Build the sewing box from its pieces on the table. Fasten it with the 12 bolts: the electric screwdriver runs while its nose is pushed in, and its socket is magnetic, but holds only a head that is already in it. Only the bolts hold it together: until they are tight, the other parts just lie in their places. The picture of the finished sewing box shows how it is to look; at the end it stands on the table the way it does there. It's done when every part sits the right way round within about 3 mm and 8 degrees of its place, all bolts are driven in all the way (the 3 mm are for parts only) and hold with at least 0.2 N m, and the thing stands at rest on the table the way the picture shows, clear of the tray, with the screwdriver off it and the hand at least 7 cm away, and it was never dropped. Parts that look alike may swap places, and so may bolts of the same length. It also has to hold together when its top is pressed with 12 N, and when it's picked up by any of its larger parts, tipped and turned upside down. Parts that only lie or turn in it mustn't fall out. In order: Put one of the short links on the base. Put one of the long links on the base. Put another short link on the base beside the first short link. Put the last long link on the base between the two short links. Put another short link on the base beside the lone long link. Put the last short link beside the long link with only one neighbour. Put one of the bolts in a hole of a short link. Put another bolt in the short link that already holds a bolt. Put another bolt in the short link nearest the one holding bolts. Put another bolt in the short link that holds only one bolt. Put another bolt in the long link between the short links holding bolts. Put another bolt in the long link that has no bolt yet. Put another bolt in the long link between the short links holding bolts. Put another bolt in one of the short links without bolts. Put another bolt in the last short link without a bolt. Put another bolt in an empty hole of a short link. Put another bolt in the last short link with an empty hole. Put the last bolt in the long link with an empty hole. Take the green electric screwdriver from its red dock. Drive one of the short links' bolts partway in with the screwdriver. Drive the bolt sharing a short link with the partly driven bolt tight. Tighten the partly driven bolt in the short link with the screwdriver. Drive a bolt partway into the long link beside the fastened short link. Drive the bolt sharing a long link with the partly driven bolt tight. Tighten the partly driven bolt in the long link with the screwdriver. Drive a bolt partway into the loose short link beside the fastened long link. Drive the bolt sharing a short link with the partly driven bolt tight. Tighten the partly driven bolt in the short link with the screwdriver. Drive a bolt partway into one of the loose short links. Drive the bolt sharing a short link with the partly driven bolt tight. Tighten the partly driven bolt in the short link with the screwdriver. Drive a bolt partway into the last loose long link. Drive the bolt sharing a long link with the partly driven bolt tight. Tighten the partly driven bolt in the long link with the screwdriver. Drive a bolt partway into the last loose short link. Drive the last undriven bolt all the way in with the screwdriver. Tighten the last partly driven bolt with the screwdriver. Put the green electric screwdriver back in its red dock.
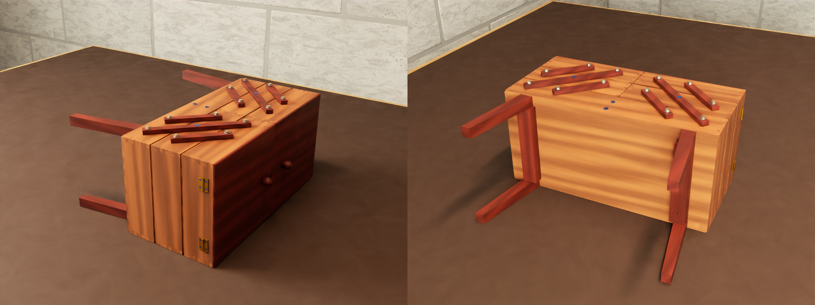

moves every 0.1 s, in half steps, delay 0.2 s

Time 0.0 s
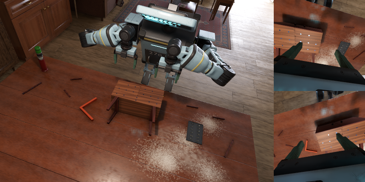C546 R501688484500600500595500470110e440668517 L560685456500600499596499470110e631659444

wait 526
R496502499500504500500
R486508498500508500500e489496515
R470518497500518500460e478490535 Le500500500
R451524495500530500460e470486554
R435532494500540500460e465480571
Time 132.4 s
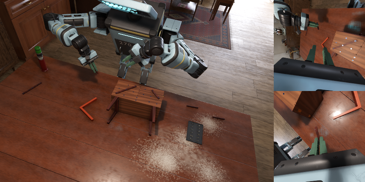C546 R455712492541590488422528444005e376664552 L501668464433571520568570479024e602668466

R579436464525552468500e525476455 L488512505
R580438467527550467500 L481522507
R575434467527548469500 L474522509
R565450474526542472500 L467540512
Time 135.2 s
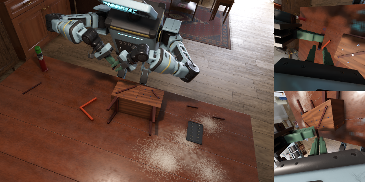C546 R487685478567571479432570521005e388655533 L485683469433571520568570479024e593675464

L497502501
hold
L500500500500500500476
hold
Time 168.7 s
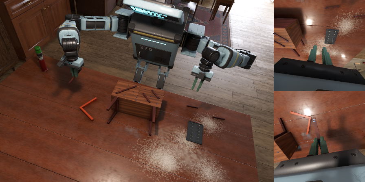C546 R431700464499600500403499526009e415656539 L605693447485594469589499455019e682664489

R602506482500480500500e527490454
R602506484501480498500 Le500504500
R601504486501480498500e532492451
R600506488500480500500
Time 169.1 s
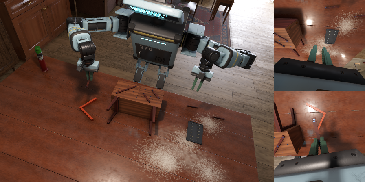C546 R453701461499600500401499510009e420656529 L605693447485594469589499455019e683663490

R604498485498480499500
R602510490500480500500
R600506490500480500500
R600504488500478500500
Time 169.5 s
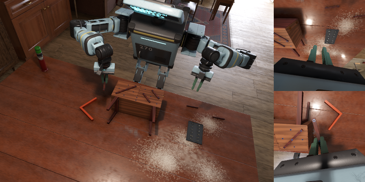C546 R475702458499600500400499495009e428654518 L605693447485594469589499455019e682664489

R604504485501480498500e563494447
R604506483499480497500
R602506482498480499500
R600506483500480500500
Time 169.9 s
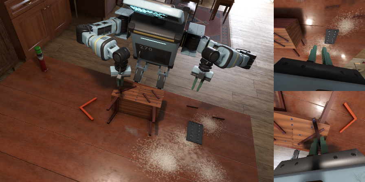C546 R498704455499600500402499479009e441654506 L605693447485594469589499455019e682664489

R599506485500480500500
R598508489498480499500
R595508490498480499500
R585514491500482500500
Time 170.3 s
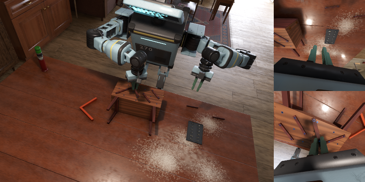C546 R520705451499600500407499464009e457654495 L605693447485594469589499455019e682664489

R569520493500484500500
R546526494498490499500
R527530496498494499500
R511526497
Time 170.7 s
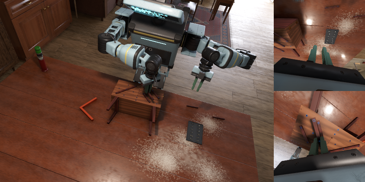C546 R538708449499600500412499452009e473656490 L605693447485594469589499455019e682664489

R503518499
R500510500
hold
hold
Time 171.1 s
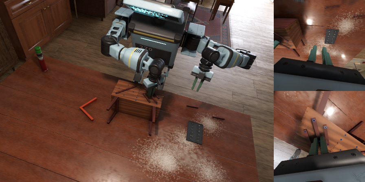C546 R542713449499600499414499450009e477659489 L605693447485594469589499455019e682664489

R500500500
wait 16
R503502499
R507504498
R509508499
R507512498
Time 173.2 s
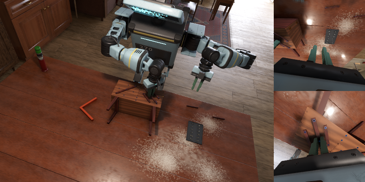C546 R542714449499600499414499450009e477659489 L605693447485594469589499455019e682664489

R504510499
R502506501
hold
hold
